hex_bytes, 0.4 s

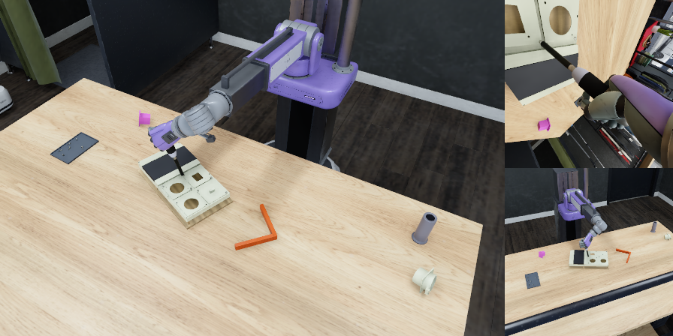R -283 837 984, -39 39 83, -69 48 -55, 0, tips 36 65 101, 19 31 73, 5 29 74, -8 26 70, -18 29 64. Base. Camera 1021, 1 71 71, 100 -1 0

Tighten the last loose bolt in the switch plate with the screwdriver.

8207EC7FD800800800FFF800800800800800800800800800800800800800800800800800800
